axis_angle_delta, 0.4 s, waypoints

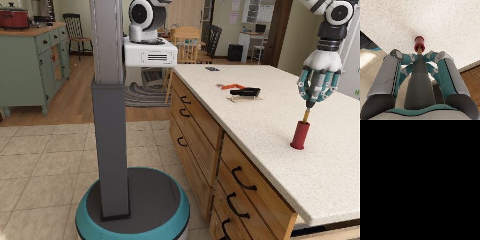R 564 -400 954, 0 -1 -100, 1 -100 1, 23, tips 0 -23 146, 21 -6 146, 11 15 146, -10 14 146, -19 -6 146. Base. Camera -55 -1029 1184, 24 88 -41, 97 -23 6

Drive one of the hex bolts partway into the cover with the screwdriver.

position: 0.0 0.0 5.1; rotation: 0.24 0.70 -0.67 0.7; gripper: 2.1; thumb: 0.0 3.0 -2.1; index: -4.2 1.3 -3.5; middle: -2.5 -3.5 -3.6; ring: 2.3 -3.3 -3.7; little: 4.1 1.3 -3.6
base: 0.0 0.0 0.0
